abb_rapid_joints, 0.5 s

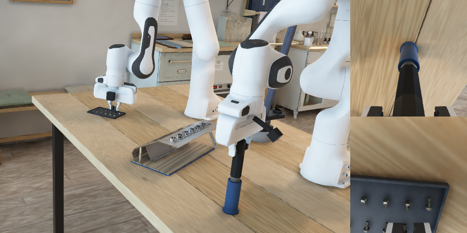R joints -32 19 9 152 -19 10 -42, 449 -489 35, 1 0 -100, -60 80 -1, 9. L joints -41 -5 37 147 5 37 -80, 505 392 192, 0 0 -100, 95 31 0, 50. Camera 1229 1119 595, -54 -78 -31, -83 55 8
T_ROB_R: MoveAbsJ [-31.7,18.7,9.4,152.1,-18.5,9.8,-41.9], vmax, fine, tool0;
T_ROB_R: g_MoveTo 9.2;
T_ROB_L: MoveAbsJ [-40.6,-4.9,36.9,146.7,4.9,37.4,-79.8], vmax, fine, tool0;
T_ROB_L: g_MoveTo 50.3;

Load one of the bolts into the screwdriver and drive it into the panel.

T_ROB_R: g_MoveTo 9.6;
T_ROB_L: MoveAbsJ [-40.6,-4.9,36.8,146.7,4.8,37.3,-79.8], vmax, fine, tool0;
T_ROB_L: g_MoveTo 0.0;
